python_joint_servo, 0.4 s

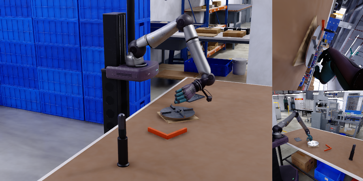R joints 1 61 -12 89 130 -79 -105, 397 -236 58, -86 -23 -45, 25 -97 2, 4, tips 17 33 106, 18 61 108, 7 43 74, -10 40 66, -21 39 59. Torso joints 632. Base. Camera 1053 -1987 682, -43 86 -29, 89 45 -1
arm.servo_j([0.013, 1.062, -0.213, 1.545, 2.277, -1.373, -1.835])
arm.gripper.move(0.004)
arm.move_thumb(0.017, 0.033, 0.106)
arm.move_index(0.018, 0.061, 0.108)
arm.move_middle(0.007, 0.043, 0.074)
arm.move_ring(-0.010, 0.040, 0.066)
arm.move_little(-0.021, 0.039, 0.059)
torso.move(0.632)
base.move(0.000, 0.000, 0.000)

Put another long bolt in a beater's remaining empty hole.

arm.servo_j([0.025, 0.944, -0.204, 1.613, 2.280, -1.289, -1.783])
arm.move_thumb(0.017, 0.034, 0.106)
arm.move_index(0.018, 0.061, 0.107)
arm.move_middle(0.007, 0.043, 0.073)
arm.move_little(-0.021, 0.039, 0.060)
